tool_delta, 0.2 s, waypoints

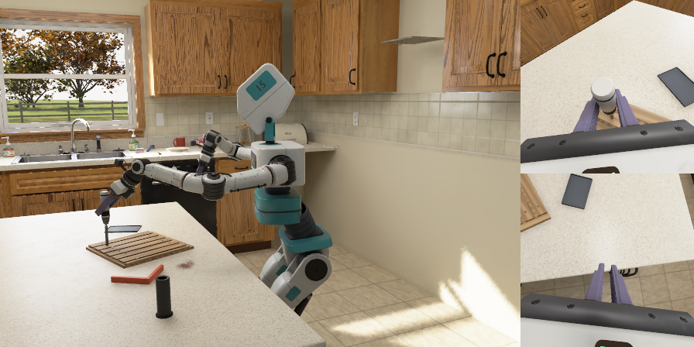R -338 425 2271, -41 91 -5, -12 0 99, 14. L -632 434 1788, -69 70 18, 25 0 97, 32. Base. Camera 594, 0 16 99, 100 1 0

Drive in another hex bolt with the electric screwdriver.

R500501500500500501500 L494500504500499500468 B500500500
